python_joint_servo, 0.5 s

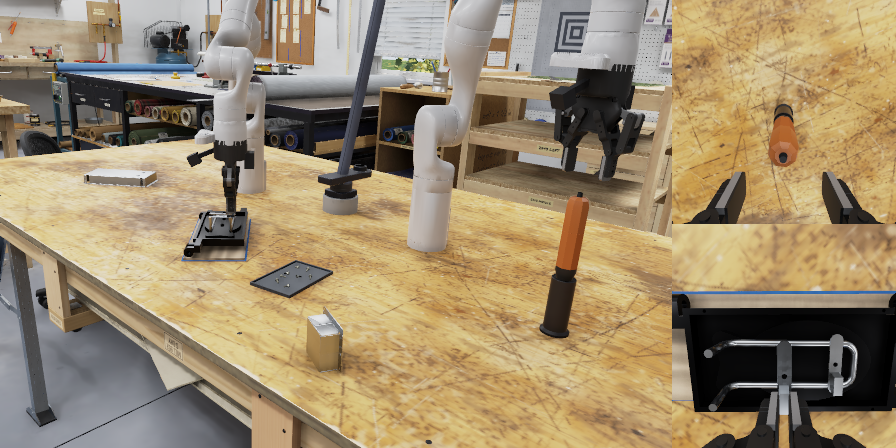R joints 49 35 6 103 -5 42 -82, 377 -9 850, 0 0 -100, -67 -74 0, 7. L joints -61 18 4 88 -1 74 85, 251 715 1051, 0 0 -100, -35 -94 0, 60. Camera 1137 976 1203, -72 -62 -31, -67 74 5
right.servo_j([0.859, 0.607, 0.108, 1.800, -0.095, 0.741, -1.432])
right.gripper.move(0.007)
left.servo_j([-1.066, 0.307, 0.067, 1.544, -0.022, 1.294, 1.487])
left.gripper.move(0.060)

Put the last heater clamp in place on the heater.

right.servo_j([0.853, 0.640, 0.104, 1.812, -0.101, 0.696, -1.424])
right.gripper.move(0.000)
